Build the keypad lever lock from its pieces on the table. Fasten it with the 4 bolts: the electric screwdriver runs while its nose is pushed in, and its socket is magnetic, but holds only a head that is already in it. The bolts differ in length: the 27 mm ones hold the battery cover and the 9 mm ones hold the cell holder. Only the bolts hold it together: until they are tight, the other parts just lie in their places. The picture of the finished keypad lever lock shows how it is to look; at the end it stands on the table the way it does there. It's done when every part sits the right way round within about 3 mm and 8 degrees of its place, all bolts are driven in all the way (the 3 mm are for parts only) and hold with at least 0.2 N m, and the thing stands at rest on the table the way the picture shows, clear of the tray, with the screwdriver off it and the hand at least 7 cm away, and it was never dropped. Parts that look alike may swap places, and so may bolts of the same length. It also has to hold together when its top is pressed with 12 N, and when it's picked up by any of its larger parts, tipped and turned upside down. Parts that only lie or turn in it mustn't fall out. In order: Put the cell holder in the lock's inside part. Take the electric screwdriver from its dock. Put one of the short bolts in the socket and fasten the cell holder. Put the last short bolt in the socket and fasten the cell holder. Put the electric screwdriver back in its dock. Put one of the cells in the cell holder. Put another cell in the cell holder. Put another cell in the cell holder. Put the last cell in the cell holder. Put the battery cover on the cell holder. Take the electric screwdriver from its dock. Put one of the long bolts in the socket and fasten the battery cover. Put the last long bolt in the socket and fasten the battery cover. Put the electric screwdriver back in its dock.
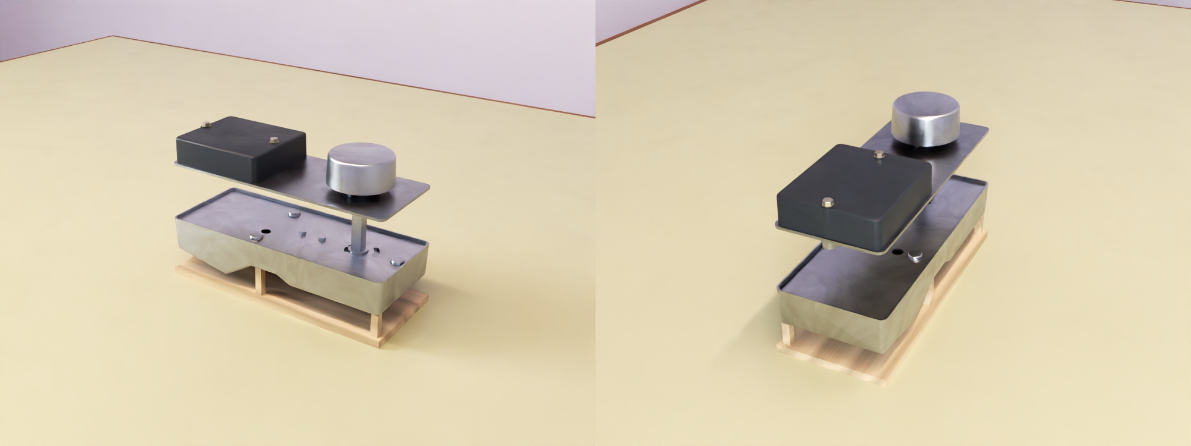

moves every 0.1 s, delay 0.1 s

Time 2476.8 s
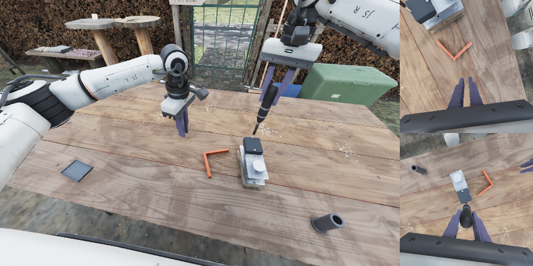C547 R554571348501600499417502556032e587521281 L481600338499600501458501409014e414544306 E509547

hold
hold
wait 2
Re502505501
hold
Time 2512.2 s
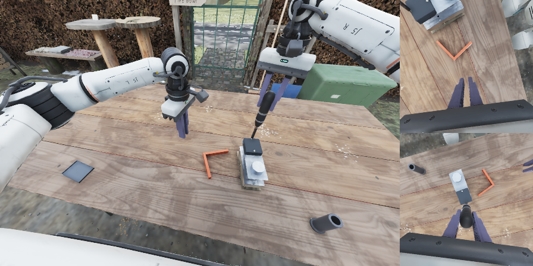C547 R554578352501600498417502555032e588528286 L480603341499600501458501409014e413547310 E509547

hold
hold
hold
hold
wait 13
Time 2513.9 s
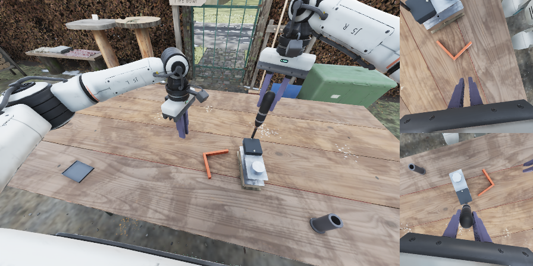C547 R554578352501600498417502555032e588528286 L480603341499600501458501409014e413547310 E509547

hold
hold
hold
hold
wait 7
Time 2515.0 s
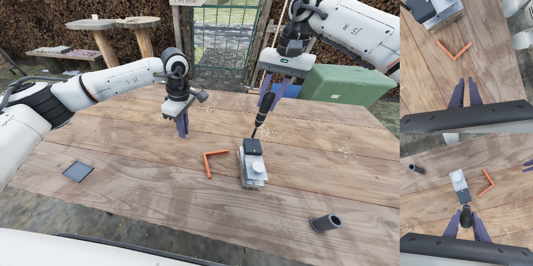C547 R554578352501600498417502555032e588528286 L480603341499600501458501409014e413547310 E509547

hold
hold
hold
hold
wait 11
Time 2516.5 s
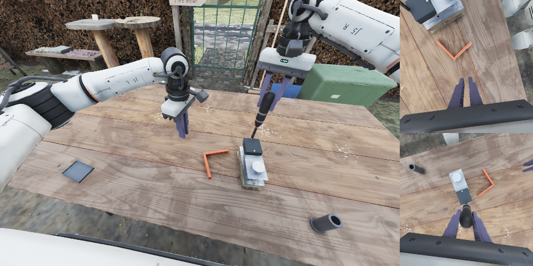C547 R554578352501600498417502555032e588528286 L480603341499600501458501409014e413547310 E509547

hold
hold
hold
hold
hold
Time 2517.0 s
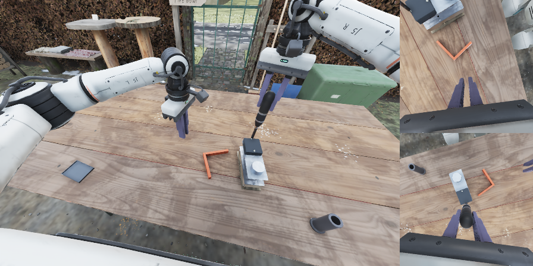C547 R554578352501600498417502555032e588528286 L480603341499600501458501409014e413547310 E509547

hold
hold
hold
hold
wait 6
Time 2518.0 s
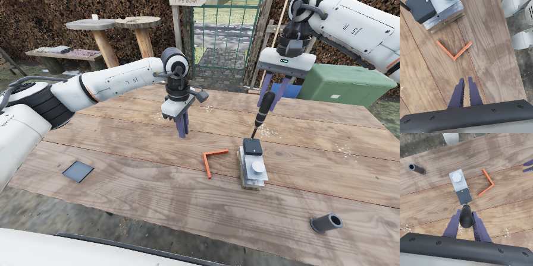C547 R554578352501600498417502555032e588528286 L480603341499600501458501409014e413547310 E509547

hold
hold
hold
hold
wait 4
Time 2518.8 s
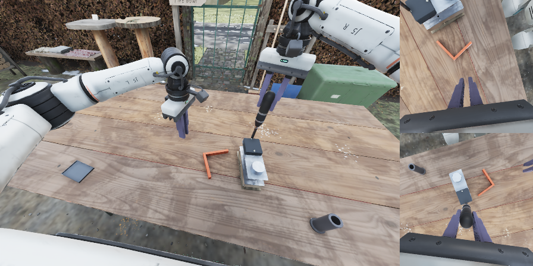C547 R554578352501600498417502555032e588528286 L480603341499600501458501409014e413547310 E509547

hold
hold
hold
hold
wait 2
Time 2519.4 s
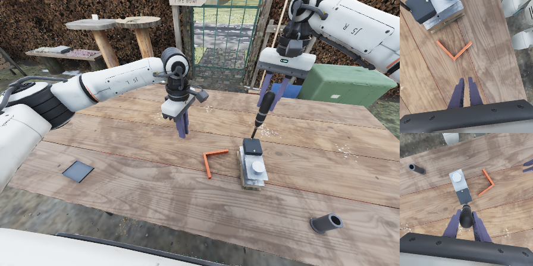C547 R554578352501600498417502555032e588528286 L480603341499600501458501409014e413547310 E509547

hold
hold
hold
hold
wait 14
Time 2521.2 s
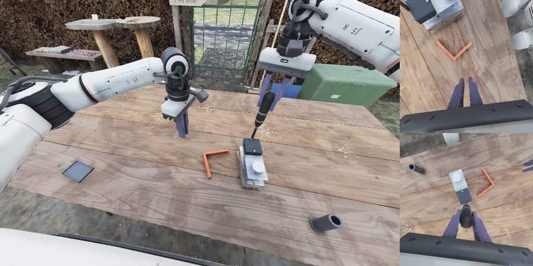C547 R554578352501600498417502555032e588528286 L480603341499600501458501409014e413547310 E509547

hold
hold
hold
hold
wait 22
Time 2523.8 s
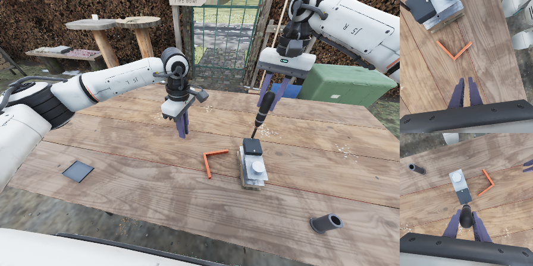C547 R554578352501600498417502555032e588528286 L480603341499600501458501409014e413547310 E509547

hold
hold
hold
hold
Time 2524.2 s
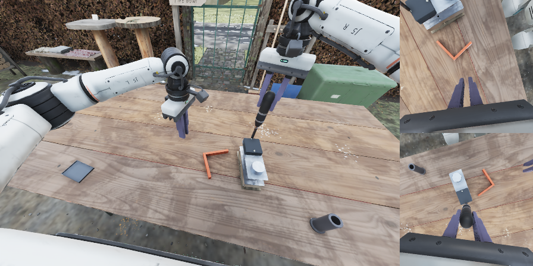C547 R554578352501600498417502555032e588528286 L480603341499600501458501409014e413547310 E509547

hold
hold
hold
hold
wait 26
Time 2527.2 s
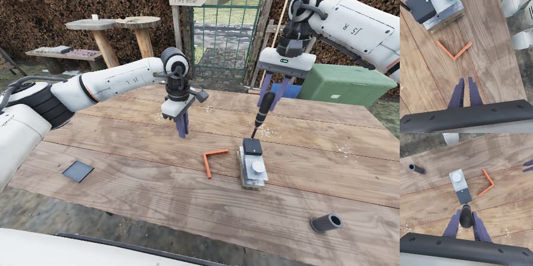C547 R554578352501600498417502555032e588528286 L480603341499600501458501409014e413547310 E509547

hold
hold
hold
hold
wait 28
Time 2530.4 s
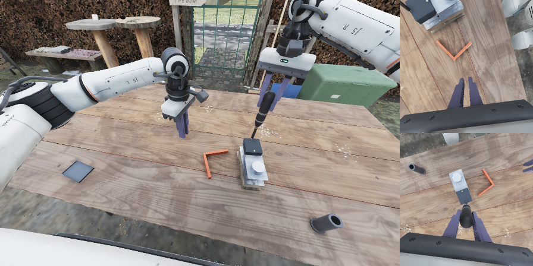C547 R554578352501600498417502555032e588528286 L480603341499600501458501409014e413547310 E509547

hold
hold
hold
hold
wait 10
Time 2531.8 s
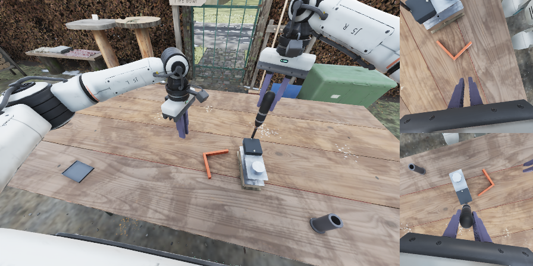C547 R554578352501600498417502555032e588528286 L480603341499600501458501409014e413547310 E509547

hold
hold
hold
hold
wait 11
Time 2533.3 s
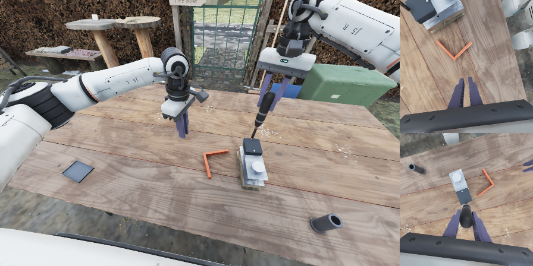C547 R554578352501600498417502555032e588528286 L480603341499600501458501409014e413547310 E509547

hold
hold
hold
hold
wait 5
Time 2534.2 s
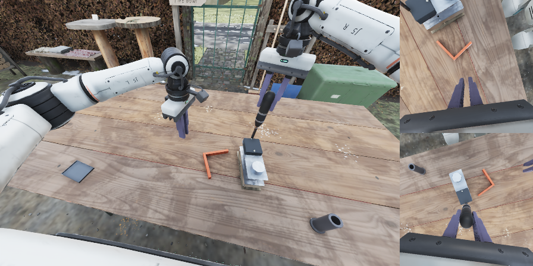C547 R554578352501600498417502555032e588528286 L480603341499600501458501409014e413547310 E509547

hold
hold
hold
hold
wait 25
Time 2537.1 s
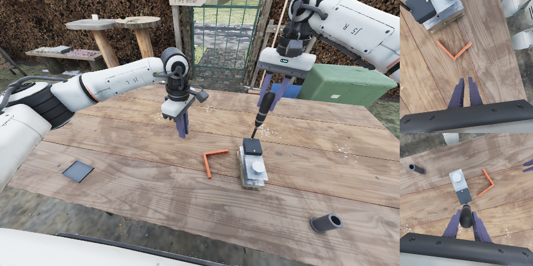C547 R554578352501600498417502555032e588528286 L480603341499600501458501409014e413547310 E509547

hold
hold
hold
hold
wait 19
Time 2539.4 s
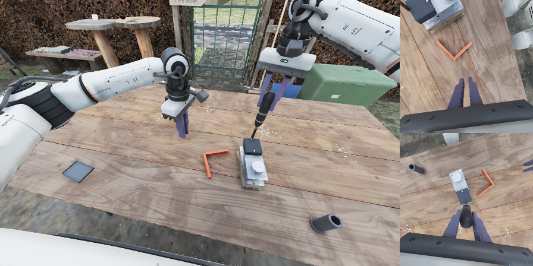C547 R554578352501600498417502555032e588528286 L480603341499600501458501409014e413547310 E509547

hold
hold
hold
hold
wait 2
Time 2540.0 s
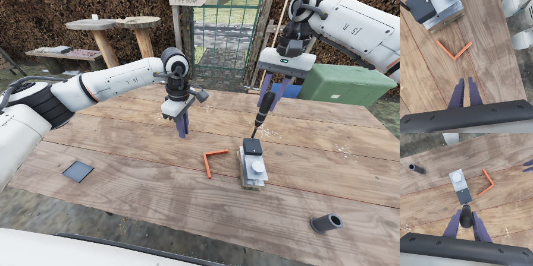C547 R554578352501600498417502555032e588528286 L480603341499600501458501409014e413547310 E509547

hold
hold
hold
hold
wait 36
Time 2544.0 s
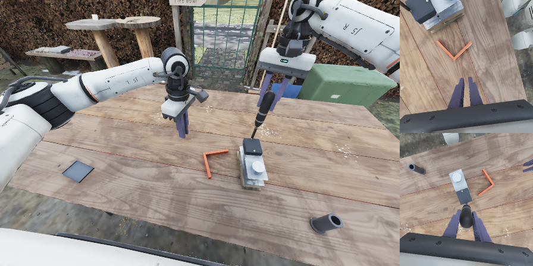C547 R554578352501600498417502555032e588528286 L480603341499600501458501409014e413547310 E509547

hold
hold
hold
hold
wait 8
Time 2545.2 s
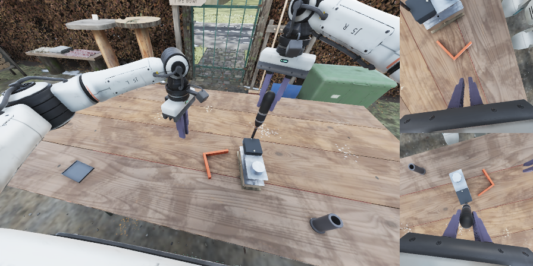C547 R554578352501600498417502555032e588528286 L480603341499600501458501409014e413547310 E509547

hold
hold
hold
hold
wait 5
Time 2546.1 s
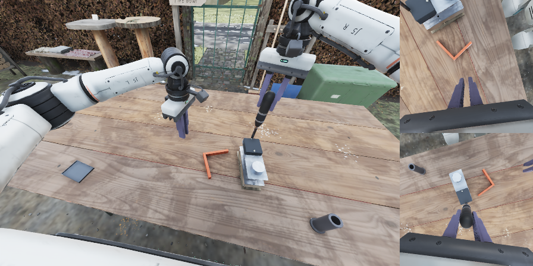C547 R554578352501600498417502555032e588528286 L480603341499600501458501409014e413547310 E509547

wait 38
R500500500501500499500
R500502500
R500504500
R501505501
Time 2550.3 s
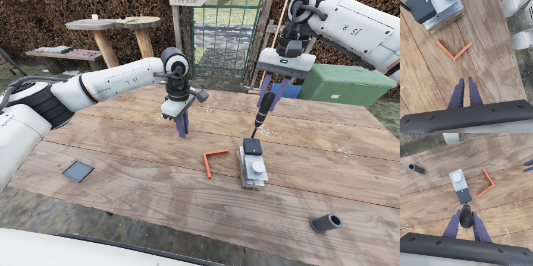C547 R554578352501600499417502555032e588528286 L480603341499600501458501409014e413547310 E509547

R501505501
hold
R501505500
R501505501
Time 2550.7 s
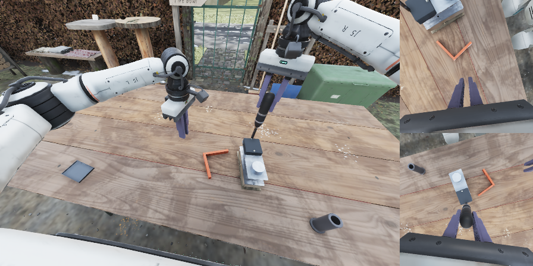C547 R554578352501600499417501555032e588528286 L480603342499600501458501409014e413547310 E509547

hold
R500505501
hold
hold
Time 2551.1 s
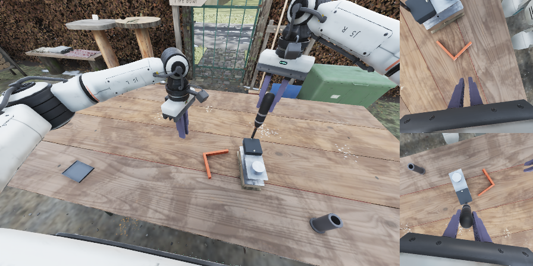C547 R554579352501600499417502555032e588528286 L480603342499600501458501409014e413547310 E509547

R501505500
hold
R502505501
R501505502
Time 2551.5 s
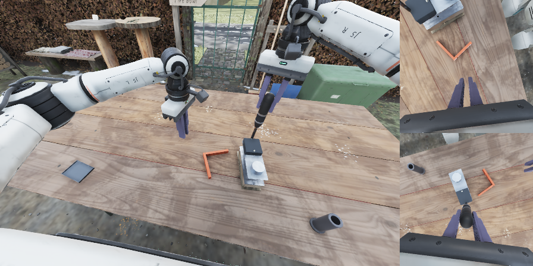C547 R554579352501600499417501555032e589528286 L480603342499600501458501409014e413547310 E509547

R501506502
hold
R500505501
hold
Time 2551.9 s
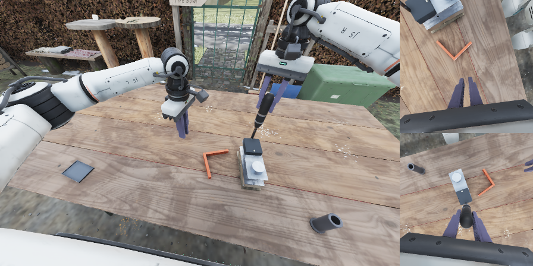C547 R554579352501600499417502555032e588529286 L480603342499600501458501409014e414547310 E509547

R501505501
hold
hold
R501506501
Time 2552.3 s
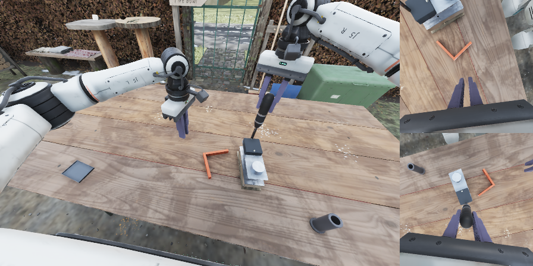C547 R554579352501600499417501555032e588529286 L480603342499600501458501409014e414547310 E509547

hold
hold
hold
hold
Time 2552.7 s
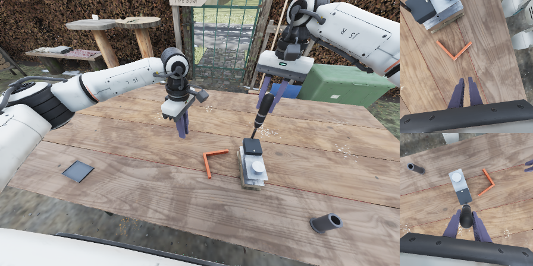C547 R554579352501600499417502555032e588529286 L480603342499600501458501409014e413547310 E509547

hold
hold
R501506501
hold
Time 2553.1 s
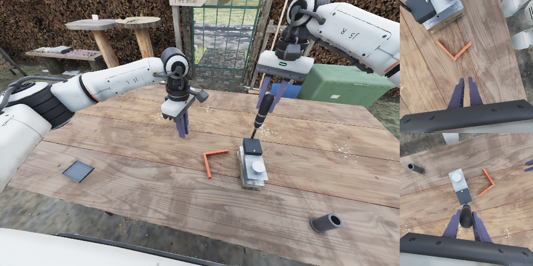C547 R554580352501600499417502555032e588529286 L480603342499600501458501409014e413547310 E509547

hold
hold
hold
hold
